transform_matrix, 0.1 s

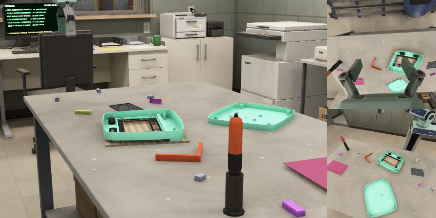R 346 -560 371, 2 1 -100, 2 100 1, 96. Base. Camera 70 -1856 473, 38 89 -23, 92 -40 -1
matrix: -1.000 0.016 0.017 0.346 0.016 1.000 0.011 -0.560 -0.017 0.012 -1.000 0.371; gripper: 0.096
base: 0.000 0.000 0.000

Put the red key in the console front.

matrix: -0.988 0.148 0.048 0.373 0.150 0.988 0.035 -0.528 -0.042 0.042 -0.998 0.354
